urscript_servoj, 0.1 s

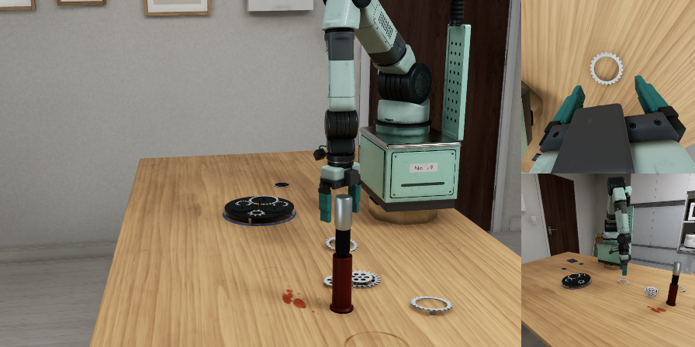R joints -36 41 10 131 -41 10 -40, 243 218 93, -1 0 -100, 82 57 -1, 94. Camera 613 1656 594, -11 -96 -26, -99 12 -2
servoj([-0.6330, 0.7219, 0.1826, 2.2936, -0.7071, 0.1827, -0.7024])
rq_move(0)

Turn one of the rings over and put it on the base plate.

servoj([-0.7587, 0.8173, 0.0586, 2.2784, -0.7611, 0.0597, -0.6748])
